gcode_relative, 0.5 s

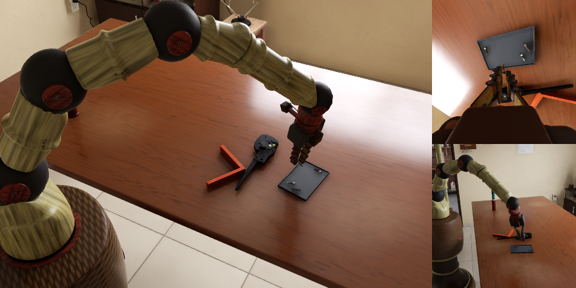R 754 -74 69, 16 24 -96, -97 -12 -19, 8. Base. Camera 56 -720 901, 41 64 -65, 84 -54 0

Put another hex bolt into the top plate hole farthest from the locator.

G91 G1 X-37.8 Y49.3 Z4.4 A34.4 B-1.0 C-16.4 S6.0
